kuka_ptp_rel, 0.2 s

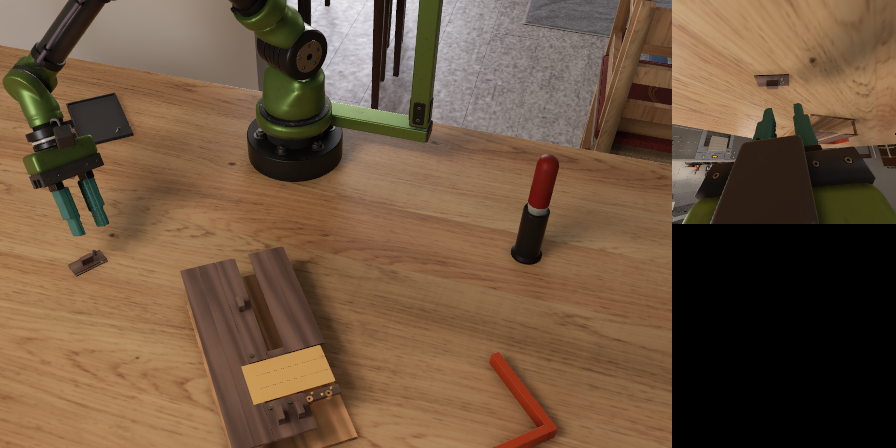R joints 31 32 -22 109 32 73 11, 342 -205 70, 35 44 -83, -87 48 -11, 28. Camera 1050 395 856, -70 -21 -68, -29 96 1

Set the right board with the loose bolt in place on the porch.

PTP_REL {A1 -2.02, A2 1.01, A3 0.82, A4 -4.97, A5 -9.75, A6 2.35, A7 -2.50}
